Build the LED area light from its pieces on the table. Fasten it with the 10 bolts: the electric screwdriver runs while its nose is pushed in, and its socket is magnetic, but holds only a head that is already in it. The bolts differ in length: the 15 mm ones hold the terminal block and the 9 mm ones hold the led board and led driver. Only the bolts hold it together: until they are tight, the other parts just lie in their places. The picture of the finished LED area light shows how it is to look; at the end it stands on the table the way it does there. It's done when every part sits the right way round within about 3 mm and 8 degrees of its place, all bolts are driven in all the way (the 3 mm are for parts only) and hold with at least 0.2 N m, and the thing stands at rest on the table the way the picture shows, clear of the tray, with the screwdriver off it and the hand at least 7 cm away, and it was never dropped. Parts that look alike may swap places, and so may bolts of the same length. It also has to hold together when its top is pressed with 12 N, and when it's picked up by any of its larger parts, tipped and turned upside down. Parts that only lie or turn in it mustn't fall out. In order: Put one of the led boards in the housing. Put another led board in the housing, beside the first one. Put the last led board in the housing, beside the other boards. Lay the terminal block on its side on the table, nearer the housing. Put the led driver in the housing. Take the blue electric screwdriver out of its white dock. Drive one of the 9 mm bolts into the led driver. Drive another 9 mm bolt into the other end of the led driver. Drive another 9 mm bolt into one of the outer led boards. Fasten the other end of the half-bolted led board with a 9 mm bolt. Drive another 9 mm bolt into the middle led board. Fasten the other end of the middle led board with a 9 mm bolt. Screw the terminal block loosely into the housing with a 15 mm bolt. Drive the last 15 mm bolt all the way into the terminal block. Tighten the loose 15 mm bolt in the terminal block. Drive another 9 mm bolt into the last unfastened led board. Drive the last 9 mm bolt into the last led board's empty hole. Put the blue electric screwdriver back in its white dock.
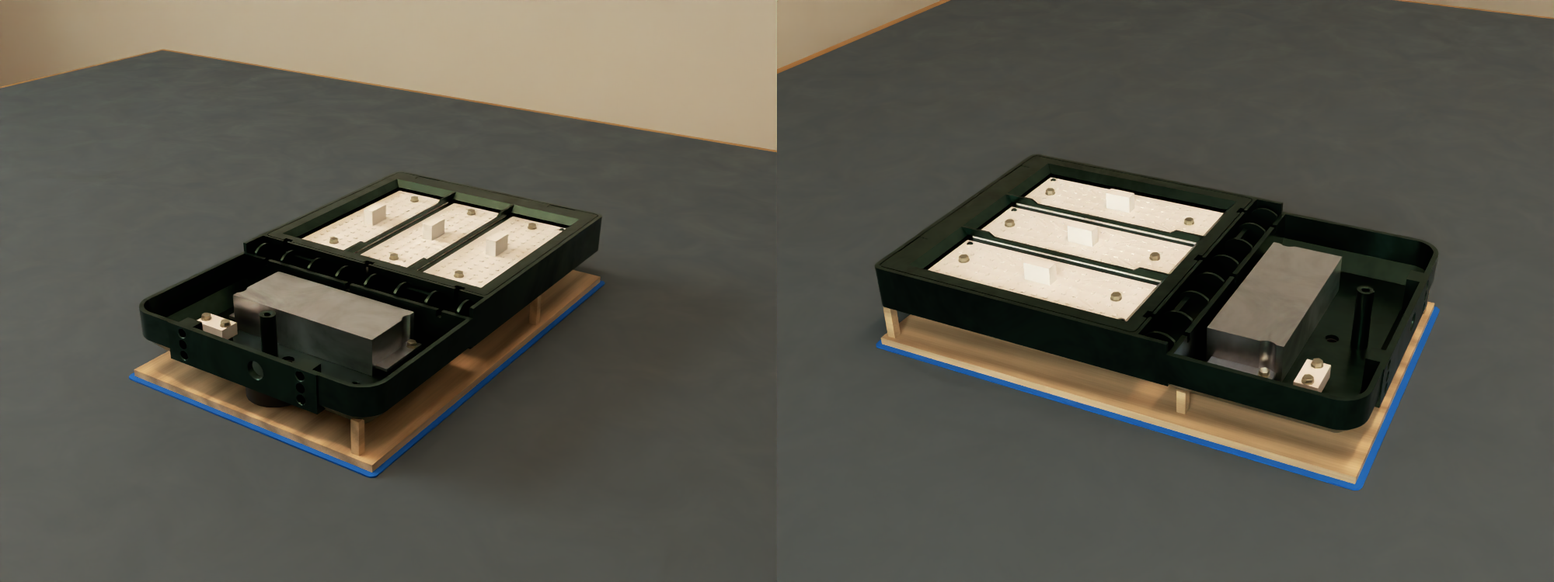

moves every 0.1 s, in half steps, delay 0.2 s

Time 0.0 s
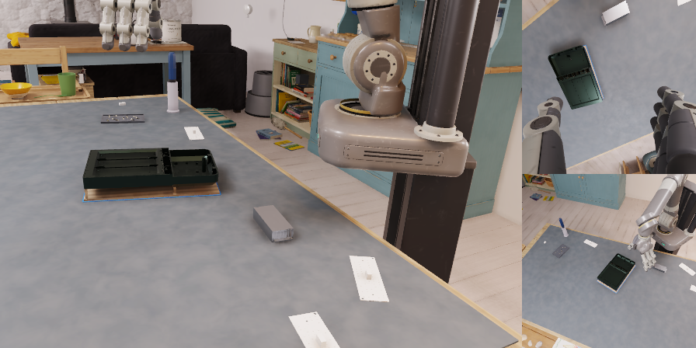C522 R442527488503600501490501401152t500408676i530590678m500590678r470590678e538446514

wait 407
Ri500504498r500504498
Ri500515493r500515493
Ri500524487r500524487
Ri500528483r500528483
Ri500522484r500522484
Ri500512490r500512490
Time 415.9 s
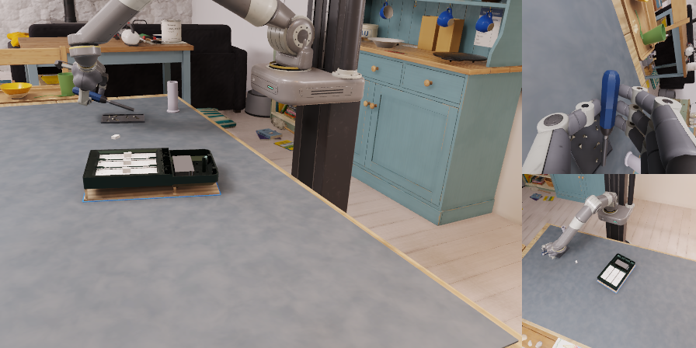C522 R357600669475569568520435573021t500476675i530522677m500521678r470520677e448495606

R502512501
R504514499
R504514499
R502508499
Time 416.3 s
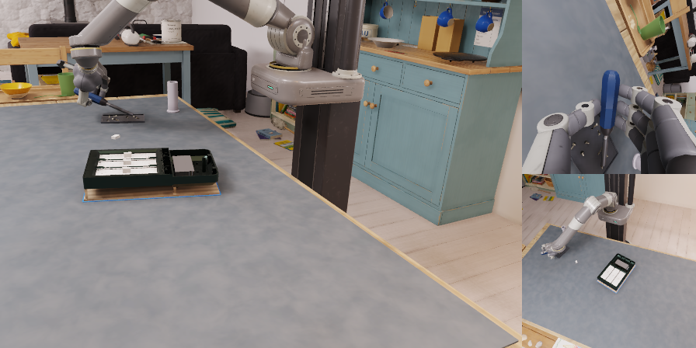C522 R357603670475569568525436573021t500476675i530522677m500521678r470520677e448497605

hold
hold
hold
hold
hold
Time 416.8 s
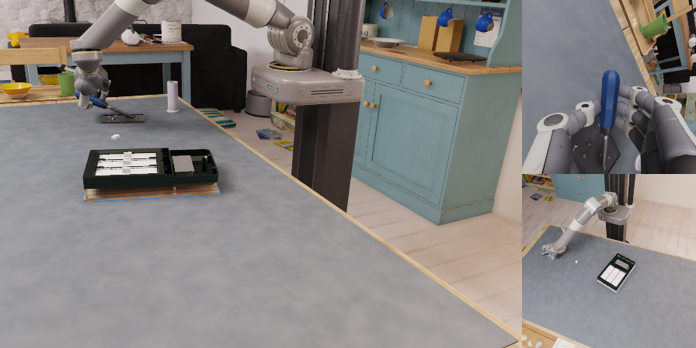C522 R357605670475569568524436573021t500476675i530522677m500521678r470520677e448498605

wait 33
R500498500498500499500
R502498501
R505498503498498499500
R508502500
R510502499
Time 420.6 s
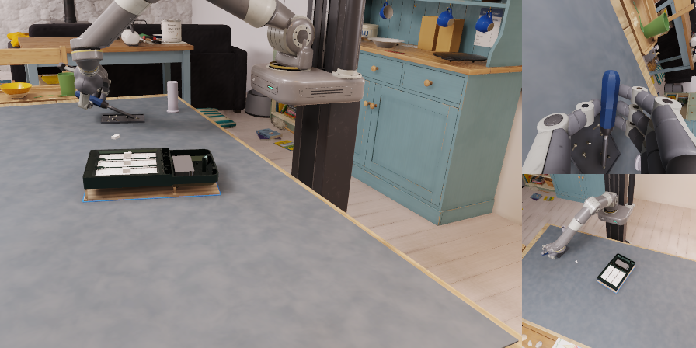C522 R358605670475570567523437574021t500476675i530522677m500521678r470520677e448496606

R513502500
R515500500
R516500499
R516500499
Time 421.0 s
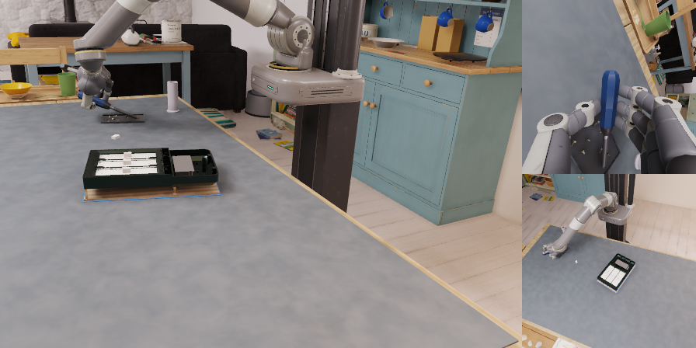C522 R360605670475570567523437575021t500476675i530521677m500521678r470520677e449495605

R512500498i500492498
R510500499
R510500499m500491497
R506498500i500491497
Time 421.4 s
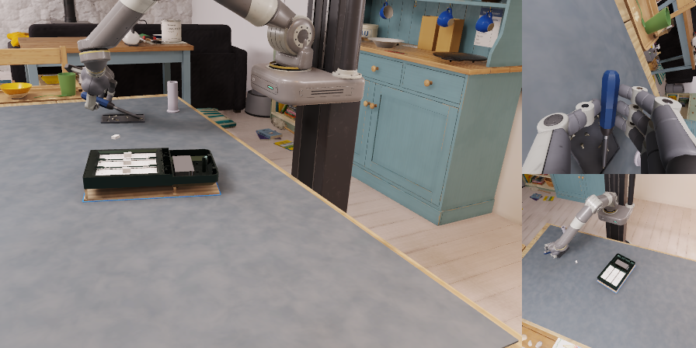C522 R363605670475570567523437575022t500476675i530522678m500521678r470520677e450494604

hold
R502500501
hold
hold
hold
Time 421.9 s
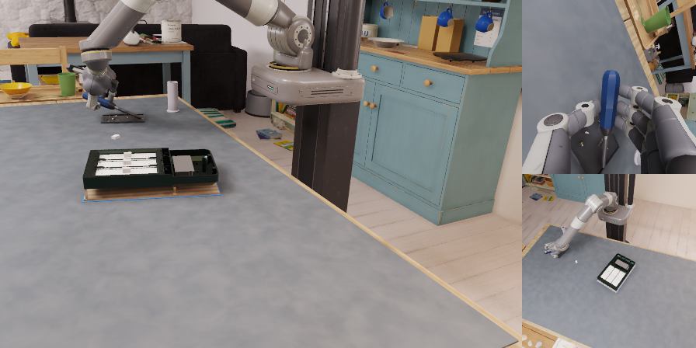C522 R364605670475570567523437575021t500476675i530522678m500521678r470520677e451494604

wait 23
R498498501
R494496500e497498509
R489496499
R489496499
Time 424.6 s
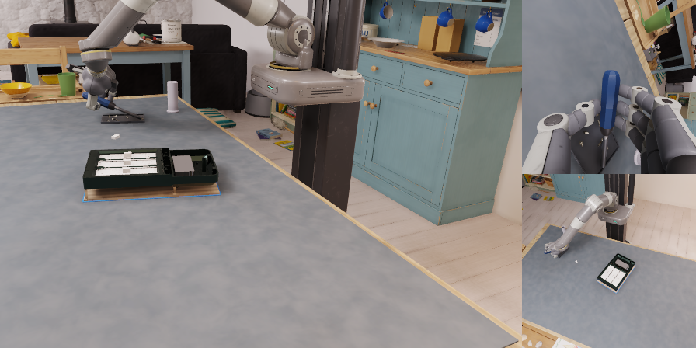C522 R363605670475570567523437574021t500476675i530522678m500521678r470520677e450494605

R492496500
R492496500
hold
hold
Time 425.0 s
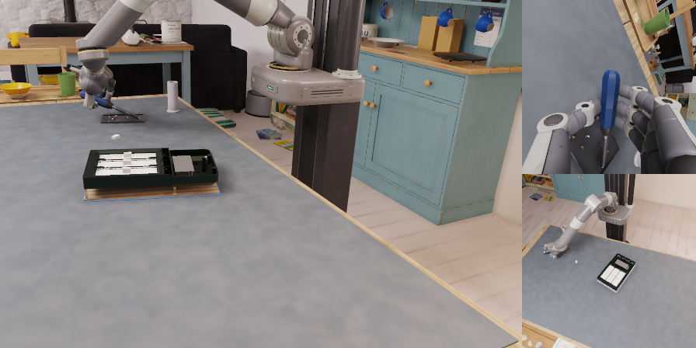C522 R361605670475570567523437574021t500476675i530522678m500521678r470520677e449494606

hold
hold
hold
hold
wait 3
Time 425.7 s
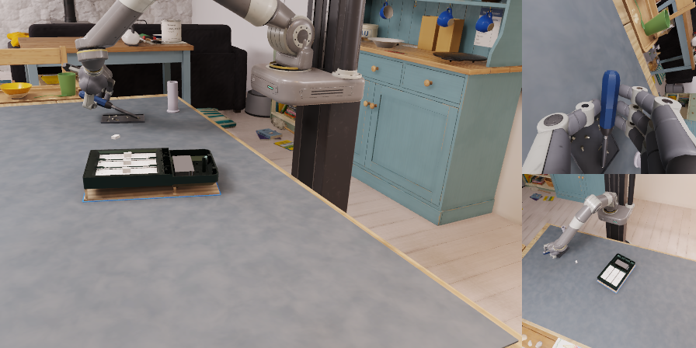C522 R361605670475570567523437575021t500476675i530522678m500521678r470520677e449494606

hold
hold
hold
hold
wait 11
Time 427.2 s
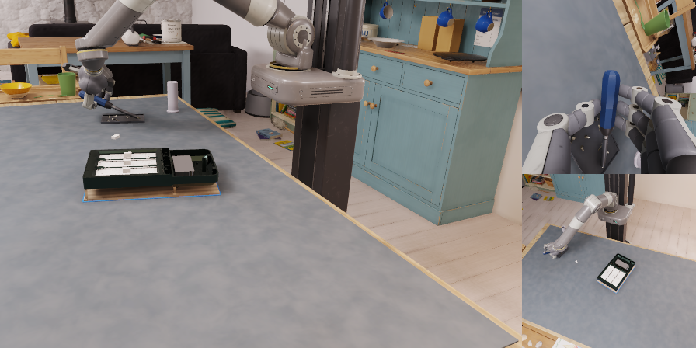C522 R361605670475570567523437575021t500476675i530522678m500521678r470520677e449494606

hold
hold
hold
hold
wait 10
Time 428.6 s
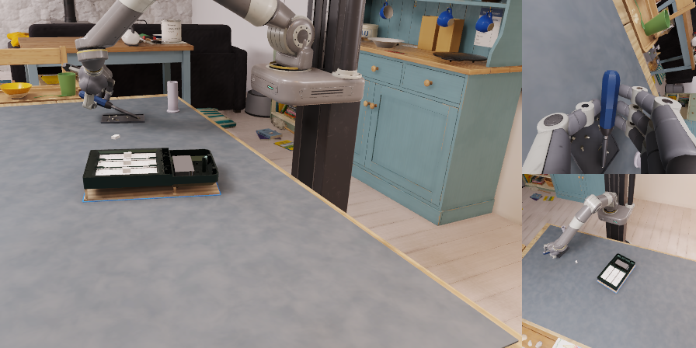C522 R361605670475570567523437575021t500476675i530522678m500521678r470520677e449494606

hold
hold
hold
Ri500490497
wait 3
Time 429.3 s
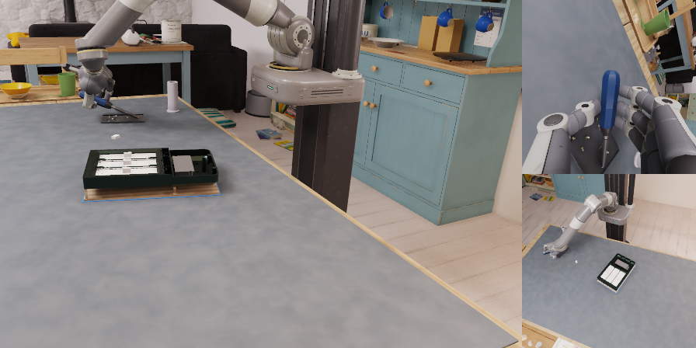C522 R361605670475570567523437575021t500476675i530522678m500521678r470520677e449494606

hold
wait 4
Rr500490497
hold
hold
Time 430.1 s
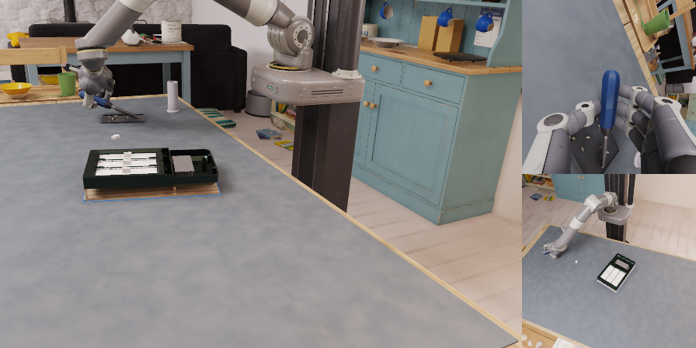C522 R361605670475570567523437575021t500476675i530522678m500521678r470520677e449494606

Rr500489496
hold
hold
hold
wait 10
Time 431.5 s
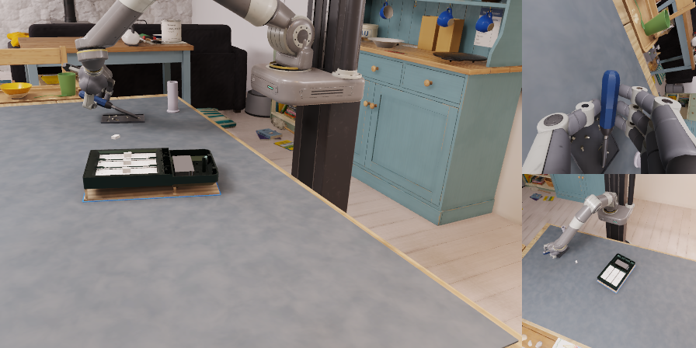C522 R361605670475570567523437575021t500476675i530522678m500521678r470520678e449494606

hold
hold
hold
hold
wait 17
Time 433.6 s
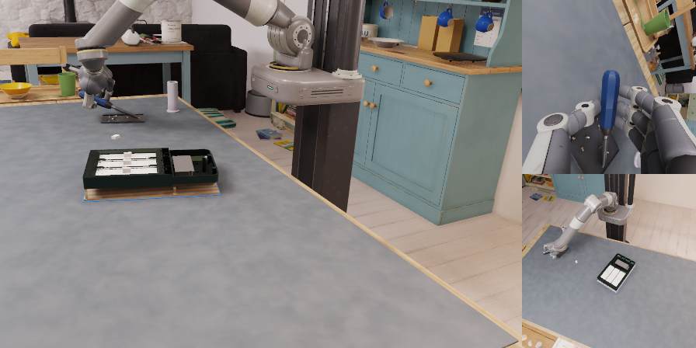C522 R361605670475570567523437575021t500476675i530522678m500521678r470520678e449494606

hold
hold
hold
hold
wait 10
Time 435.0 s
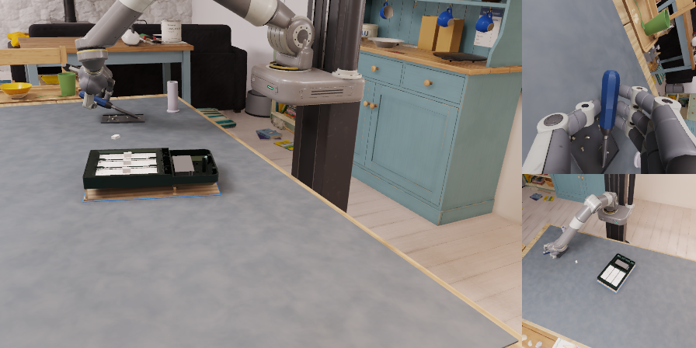C522 R361605670475570567523437575021t500476675i530522678m500521678r470520678e449494606

hold
hold
hold
hold
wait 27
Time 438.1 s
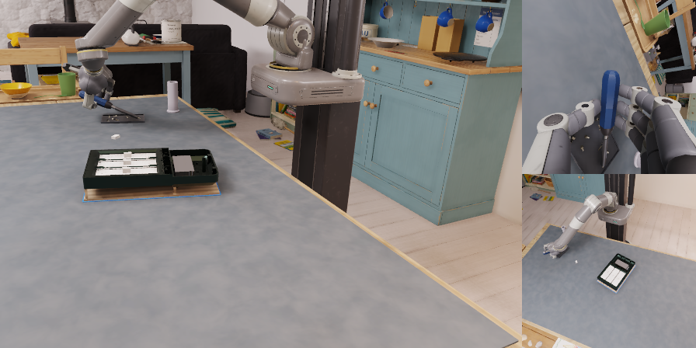C522 R361605670475570567523437575021t500476675i530522678m500521678r470520678e449494606

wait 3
Rt500518494
hold
hold
Rt500518493
hold
hold
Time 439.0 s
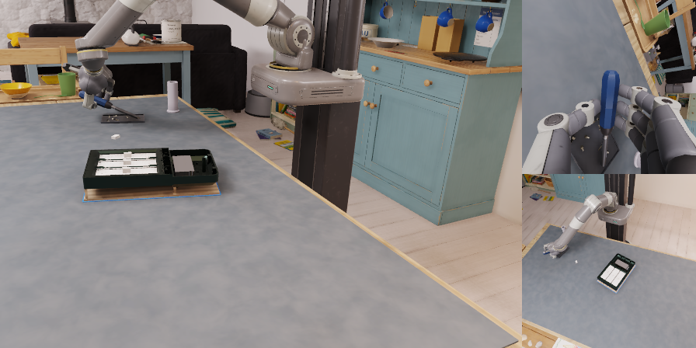C522 R361605670475570567523437575022t500476675i530521678m500521677r470520677e449494606

hold
hold
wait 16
R496490501
R489478499499500498500
